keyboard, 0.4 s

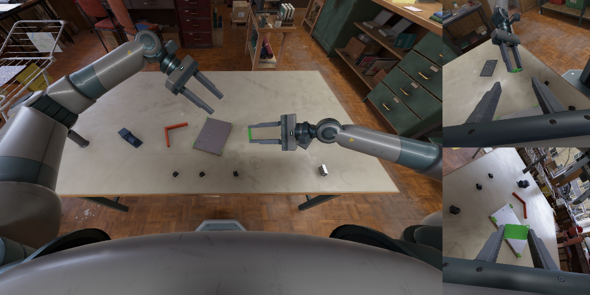R 129 484 385, -85 44 29, -11 -69 71, 50. L -23 362 433, 76 60 -27, -42 14 -89, 68. Base. Head -1 56. Camera 653, 0 84 55, 100 0 0

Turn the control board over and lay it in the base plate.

R> a38 r22 w18 i11 q2 j11 x1 L> a4 f20 w8 k13 q6 l7 x8
